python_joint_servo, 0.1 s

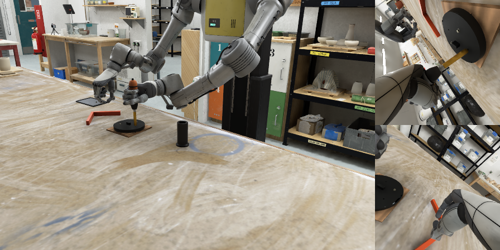R joints 11 32 -25 113 12 -76 38, 584 -288 74, 0 0 -100, 100 -3 0, 0, tips 18 39 122, 19 63 124, 7 47 80, -11 43 71. L joints 57 19 -103 84 -36 -78 33, 657 -36 138, 91 41 -7, -41 91 4, 0, tips 22 -64 115, 21 -41 73, 6 -40 72, -11 -37 66. Torso joints 783. Base. Camera 1307 857 457, -69 -63 -35, -67 74 1
right.servo_j([0.184, 0.559, -0.430, 1.974, 0.210, -1.325, 0.664])
right.gripper.move(0.000)
right.move_thumb(0.018, 0.039, 0.122)
right.move_index(0.019, 0.063, 0.124)
right.move_middle(0.007, 0.047, 0.080)
right.move_ring(-0.011, 0.043, 0.071)
left.servo_j([0.995, 0.337, -1.800, 1.473, -0.623, -1.355, 0.573])
left.gripper.move(0.000)
left.move_thumb(0.022, -0.064, 0.115)
left.move_index(0.021, -0.041, 0.073)
left.move_middle(0.006, -0.040, 0.072)
left.move_ring(-0.011, -0.037, 0.066)
torso.move(0.783)
base.move(0.000, 0.000, 0.000)

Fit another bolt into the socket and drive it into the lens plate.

right.servo_j([0.185, 0.559, -0.429, 1.973, 0.211, -1.326, 0.664])
right.move_thumb(0.018, 0.038, 0.123)
left.servo_j([0.991, 0.334, -1.806, 1.463, -0.626, -1.351, 0.575])
left.move_thumb(0.024, -0.071, 0.111)
left.move_index(0.022, -0.049, 0.060)
left.move_middle(0.005, -0.050, 0.064)
left.move_ring(-0.011, -0.045, 0.059)
